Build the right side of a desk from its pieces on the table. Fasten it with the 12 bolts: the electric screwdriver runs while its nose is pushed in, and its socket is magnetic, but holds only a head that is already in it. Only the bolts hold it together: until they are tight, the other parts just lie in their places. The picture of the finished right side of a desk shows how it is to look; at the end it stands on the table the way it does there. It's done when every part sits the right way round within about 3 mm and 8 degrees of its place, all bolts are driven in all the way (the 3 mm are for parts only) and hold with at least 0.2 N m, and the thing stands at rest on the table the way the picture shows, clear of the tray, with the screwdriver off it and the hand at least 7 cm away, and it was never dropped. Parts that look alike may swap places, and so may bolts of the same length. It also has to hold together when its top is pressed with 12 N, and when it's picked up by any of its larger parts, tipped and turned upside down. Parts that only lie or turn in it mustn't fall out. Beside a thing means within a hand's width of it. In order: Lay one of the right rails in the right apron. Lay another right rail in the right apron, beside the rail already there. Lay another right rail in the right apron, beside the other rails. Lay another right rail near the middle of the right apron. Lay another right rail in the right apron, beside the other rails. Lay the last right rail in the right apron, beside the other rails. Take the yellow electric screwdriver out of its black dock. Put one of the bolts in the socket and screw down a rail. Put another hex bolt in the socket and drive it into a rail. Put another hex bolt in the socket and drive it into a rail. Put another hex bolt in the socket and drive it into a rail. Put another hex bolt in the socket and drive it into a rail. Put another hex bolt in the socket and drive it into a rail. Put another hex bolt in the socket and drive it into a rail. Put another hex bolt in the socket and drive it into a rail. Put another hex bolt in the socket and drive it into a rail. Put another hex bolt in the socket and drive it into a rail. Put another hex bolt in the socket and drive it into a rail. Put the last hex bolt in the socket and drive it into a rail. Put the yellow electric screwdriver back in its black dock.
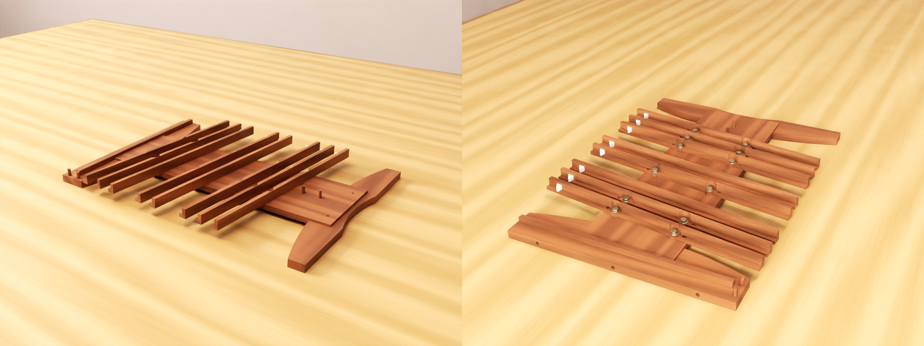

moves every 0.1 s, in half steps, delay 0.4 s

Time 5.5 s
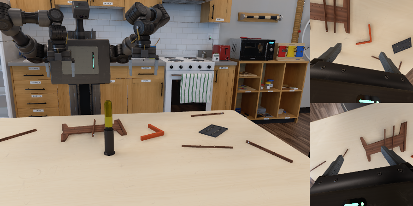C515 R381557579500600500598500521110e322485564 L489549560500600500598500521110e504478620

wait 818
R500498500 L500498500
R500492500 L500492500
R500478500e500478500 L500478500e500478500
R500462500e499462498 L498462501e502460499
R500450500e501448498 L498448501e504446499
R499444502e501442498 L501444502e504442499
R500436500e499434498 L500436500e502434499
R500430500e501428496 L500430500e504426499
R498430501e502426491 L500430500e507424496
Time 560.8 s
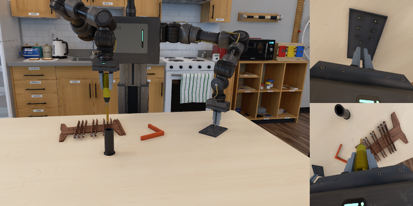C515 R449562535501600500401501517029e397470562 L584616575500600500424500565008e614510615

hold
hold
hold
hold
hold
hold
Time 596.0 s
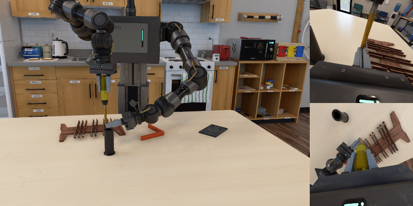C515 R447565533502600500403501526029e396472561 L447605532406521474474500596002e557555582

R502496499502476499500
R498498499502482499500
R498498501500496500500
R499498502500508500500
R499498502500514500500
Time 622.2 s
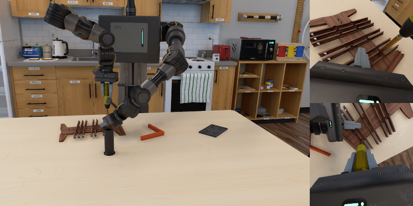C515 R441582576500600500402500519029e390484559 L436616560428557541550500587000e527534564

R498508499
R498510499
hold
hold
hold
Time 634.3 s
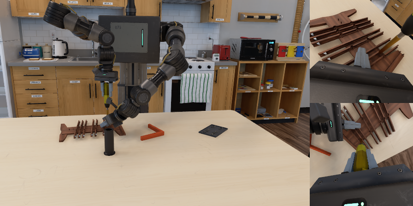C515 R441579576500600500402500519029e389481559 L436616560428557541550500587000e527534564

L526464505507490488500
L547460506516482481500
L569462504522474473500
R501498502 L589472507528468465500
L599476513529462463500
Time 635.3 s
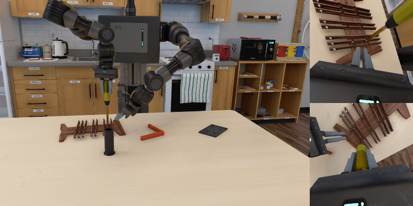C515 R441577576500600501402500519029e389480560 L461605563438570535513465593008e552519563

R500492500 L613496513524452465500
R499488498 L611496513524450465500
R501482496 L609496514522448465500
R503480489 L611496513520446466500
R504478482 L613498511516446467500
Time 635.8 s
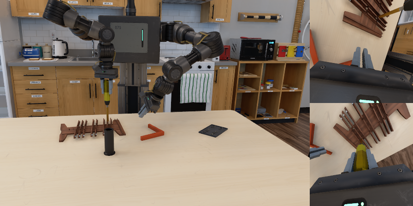C515 R441577576500600501402500519029e389479560 L493602567451582527456449574008e573510570

R503476472 L613500513514444467500e558474546
R505476464 L611502513514444469500
R506478455500498500500 L613508511512442470500
R511482447 L611514511509442473500
R513480441 L613516511507440473500
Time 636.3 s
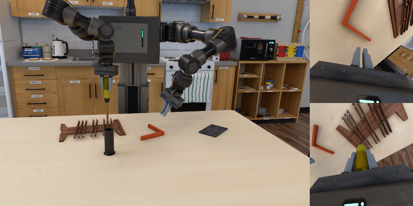C515 R442572572500600501402500519029e388475561 L519601570463591520418458539008e590504582

R513482442 L613518511505440474500
R513484441 L611518511503440474500
R512486439498498499500e518490504 L606518510501440475500
R512488439 L606522509500440477500
R510486439 L605524505498440478500
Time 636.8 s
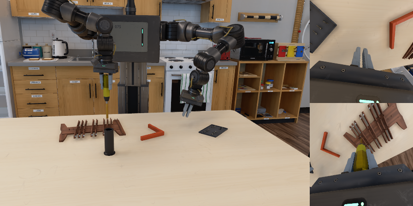C515 R445567557500600501402500518029e388473561 L551605573479597511404481481008e604503596

R510486444498500501500 L601524506497442480500
R507486450 L596524509495446483500
R506488461 L579526510496458486500
R506488469 L555526510497470490500
R504492478 L529524507498482492500
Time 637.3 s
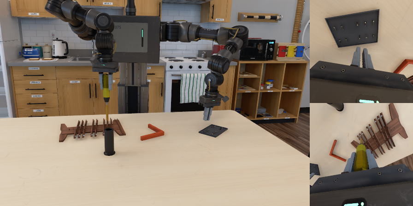C515 R447564543500600500402500517029e393471562 L576610575493600504422496438008e612504610

R502494485 L509518504
R500496492 L500510500
hold
R501498502500498500500
R501498502
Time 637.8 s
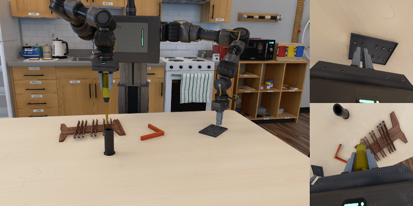C515 R449562535500600500401500517029e397471562 L588616577500600501439501421008e614507615

hold
hold
hold
hold
hold
hold
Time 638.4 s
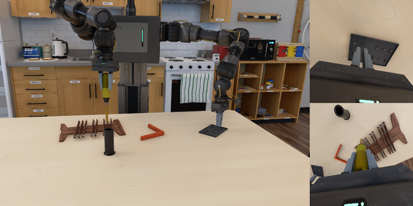C515 R449562535500600500401500516029e397471562 L588617577500600500439501421008e614507615

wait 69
L498500501498498501500
L498504501
L496510501500496500500
L496516501500494500500
L496516501500494500500
L498514501
L500512500500498500500
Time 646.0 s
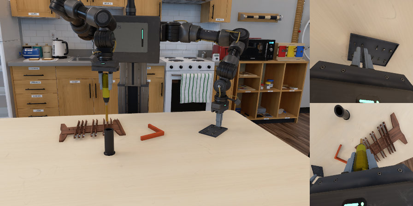C515 R449562535500600500401500516029e397471562 L588618577500600500440500420008e614508615

L500508500
L498504501
L498502501
L498502501
hold
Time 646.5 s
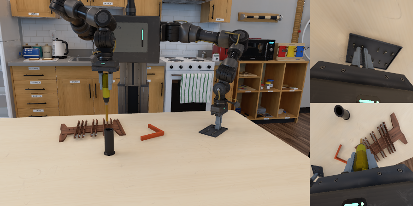C515 R449562535500600500401500516029e397471562 L587622577500600500443500418008e613510613

L500500500
hold
hold
hold
hold
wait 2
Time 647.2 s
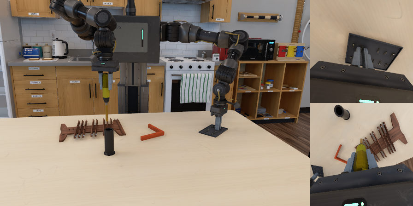C515 R449562535500600500401500516029e397471562 L587622576500600500443500418008e613510613

hold
L501502502
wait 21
L502500499
L502498499
hold
hold
L498498501500500500492
hold
hold
hold
hold
hold
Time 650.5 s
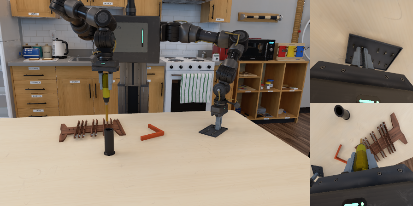C515 R449562535500600500401500516029e397471562 L587622576500600500443500418008e613510613

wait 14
L501494502
L500486500
L489474497497506503500
L473464491496514507500
L448458485495526514500
L427458476493536521500
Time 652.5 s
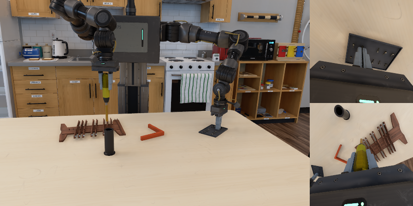C515 R449562535500600500401500516029e397471562 L587621576500600500443500418002e613509614

L409462471488544524500e497486488
L399468472485548527500
L394472469481550528500
L394472469479550529500
L395476466476548525500
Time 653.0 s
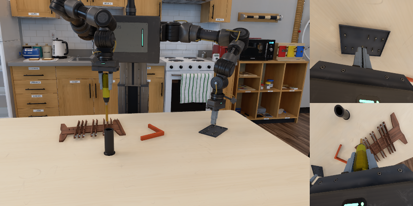C515 R449562535500600500401500516029e397471562 L576612572489599496428489432002e614506614

L396480462474548526500
L396484462469548525500e481512468
L397486466468546525500
L394484467465544524500
L392484469463542523500
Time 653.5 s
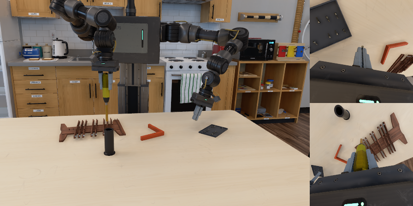C515 R449562535500600500401500516029e397471562 L549605564463592489412461473002e610507608

L392486469461540523500
L394492469458538522500e465536464
L398498470456536522500
L399502472454534521500
L400506473451532519500
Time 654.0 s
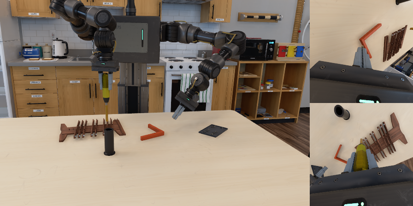C515 R449562535500600500401500516029e397471562 L522601555440578484421444523002e604513599

L398504470449528520500e446556463
L398506468449526520500
L402508467449524518500
L402514467446522517500
L400518467445520517500
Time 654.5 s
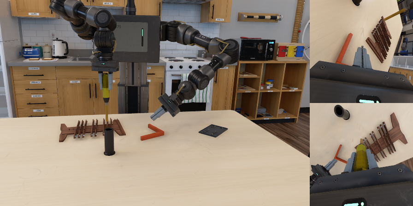C515 R449562535500600500401500516029e397471562 L495601547421558479445450567002e592526589

L402520469448516516500
L405516472454512515500
L421510476468506511500
L437504480479504506500
L451500486488502503500
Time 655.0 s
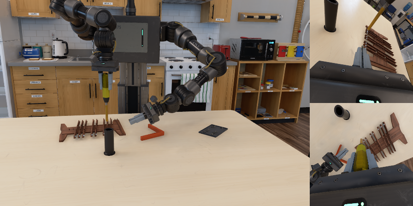C515 R449562535500600500401500516029e397471562 L469604539409533476469481593002e573542582

L458498491
L469498494
L480498495
L489498497
hold
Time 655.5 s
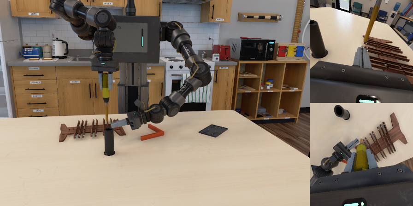C515 R449562535500600500401500516029e397471562 L451605533405521475475500597002e558550579

hold
hold
hold
hold
hold
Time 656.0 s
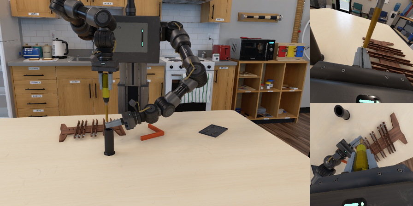C515 R449562535500600500401500516029e397471562 L447605532406521475474500597002e555551578

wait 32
R500498500
R496498495500496500500
R491498490500490500500
R491498490500488500500
R492500494500488500500
R496502499498488501500 L500498500
R499502502498488501500
R501502502500490500500
R500502500500492500500
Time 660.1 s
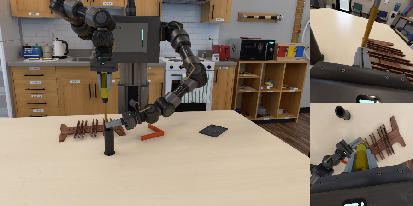C515 R447562533500600500401500510029e397471562 L447605532406521475474500597002e555551578

R500502500500494500500
R502504499500496500500
R502502501500492500500
R503500503500488500500
R502500506500486500500
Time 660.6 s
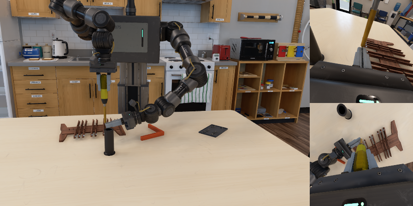C515 R447563533500600499400500501029e397471562 L447605532406522475474500597002e555551578

R500502506500488500500
R497502503499500498500
R496500499501514498500
R498500499502524499500
R499498498501526502500
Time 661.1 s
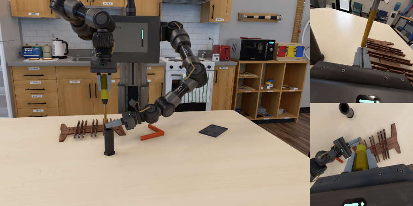C515 R447564533499600499400499492029e397470562 L447605532406521475474500597002e555551578

R502498499501520502500
R502498499500510500500
R501500502500498500500
R499500502500488500500e505492503
R499498502498486501500
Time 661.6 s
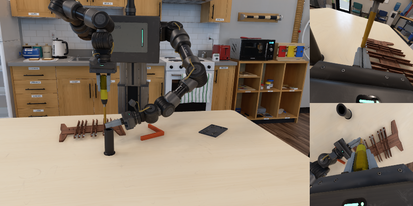C515 R447564533500600500400500507029e397472561 L447605532406521475474500597001e555550578

R501498502500488500500 L501498502
hold
hold
hold
hold
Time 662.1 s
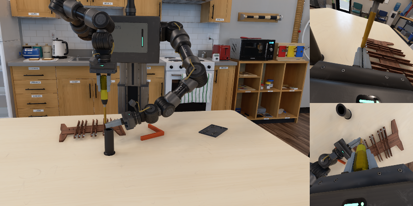C515 R447564533500600499400500502029e397471562 L447605532406521475474500597001e555551578

hold
hold
R500498500
hold
hold
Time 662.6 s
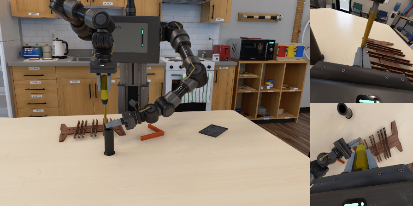C515 R447564533500600500400500500029e397471562 L447605532406521475474500597001e556551578

hold
hold
hold
hold
R500498500498500501500
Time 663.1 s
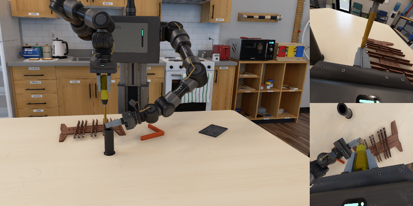C515 R447564533500600500400500500029e397471562 L447605532406521475474500597000e555551578

hold
hold
hold
hold
L500500500
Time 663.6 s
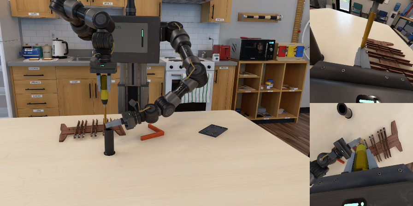C515 R447564533500600500400500500029e397471562 L447605532406521475474500597000e556551578

hold
hold
R501498502501500498500
hold
hold
hold
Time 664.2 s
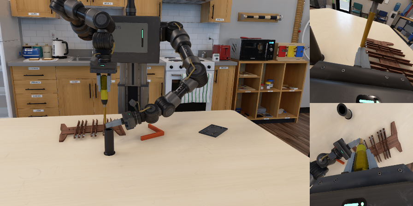C515 R447564533499600499400499500029e398471562 L448605532406521475474500597000e556551578

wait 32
L498500501500500500514
L498500501500500500510
hold
hold
R498496501 L501500502
R496492499 L505500503499500498500
R494490500 L508502508499504496500
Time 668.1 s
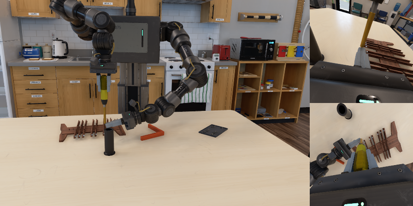C515 R447564533500600499400500500029e397471562 L447605533406521475474500597009e555551578

R489490505 L506504515500512492500
R482490509 L499506519498520486500e493464475
R475494515 L490508523497528480500
R471498522 L481508528496534478500
R471504537 L477510531498538478500
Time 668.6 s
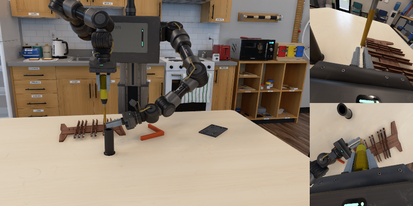C515 R446563533500600500400500500029e396470562 L448605534405523477476501597010e556549577

R469510548 L478508533498540478490
R468518556 L480510532498542476500
R468524558 L480510532498542478500
R472528557 L481510530499542480500
R477528552 L483510528499540482500
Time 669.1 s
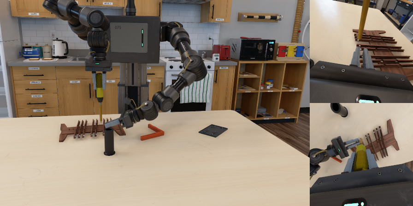C515 R440563539501600499400501500029e386469563 L445607540408539502504504600010e548537568

R482526540e484512500 L485510523500534485500
R485522529 L490514517501524489500
R491520519 L495520514500516494500
R495514512 L498518509499508496500
R499508504 L500516506499504498500
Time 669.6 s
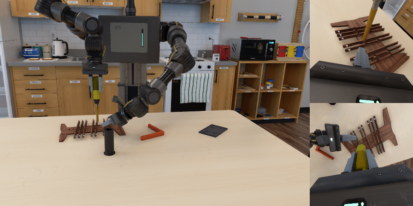C515 R433570553501600499400501500029e378473563 L440610548423554533540502591000e529529563

R501504502 L499510502
hold
hold
L500500500
hold
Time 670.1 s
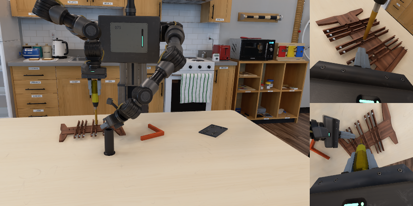C515 R431575556500600500400500500029e377476563 L439614550429558541550500587000e523530563

hold
hold
hold
hold
hold
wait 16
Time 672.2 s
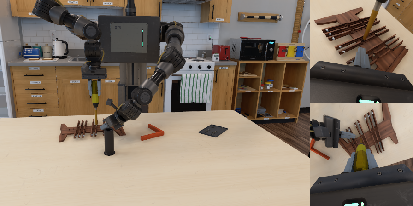C515 R431575556500600500400500500029e377476563 L439615550429558541550500587000e523531563

hold
hold
hold
hold
hold
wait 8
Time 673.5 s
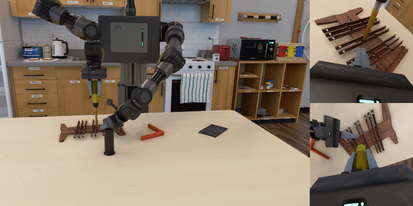C515 R431575556500600500400500500029e377476563 L439615550429558541550500587000e523531563

hold
hold
hold
hold
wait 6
R500500500
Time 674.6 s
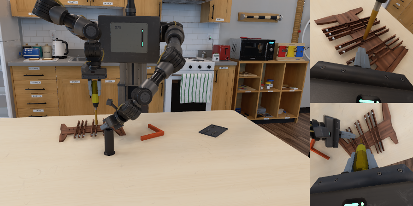C515 R431575556500600500400500500029e377476563 L439615550429558541550500587000e523531563

R500504500
R500508500
R500510500
R498508501
R498506501
R500506500
R501506502
R501504502
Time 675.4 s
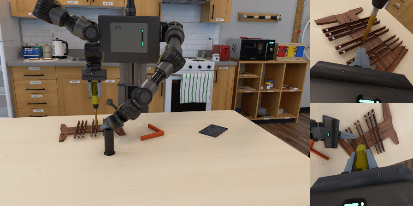C515 R431577556500600500400500500029e377478562 L439615550429558541550500587000e523531563

R500502500
R500502500
R500502500
hold
R502498501
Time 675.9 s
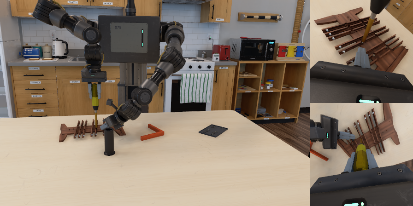C515 R430579556500600500400500500029e377479562 L439615550429558541550500587000e523531563

R501498504
R499498504
R496498501
R498500499
R499500498
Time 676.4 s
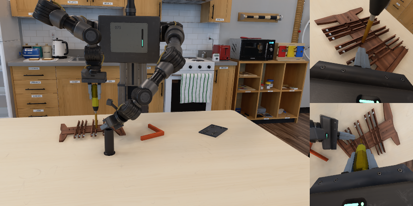C515 R431579556500600500400500500029e377479562 L439615550429558541550500587000e523531563

R502502499
hold
R502502501
R501502502
R501502502
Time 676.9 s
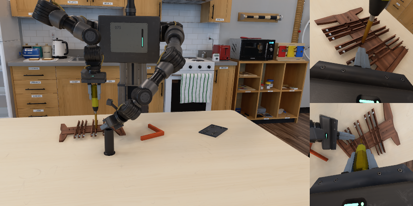C515 R430580556501600500400501500029e377480562 L439615550429558541550500587000e523531563

R500504500
R500506500
R500508500
R500498500
R500496500
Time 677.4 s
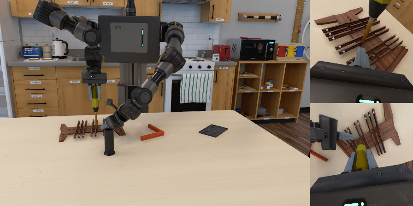C515 R431581556500600500400500500029e378480561 L439615550429558541550500587000e523531563

hold
hold
hold
hold
hold
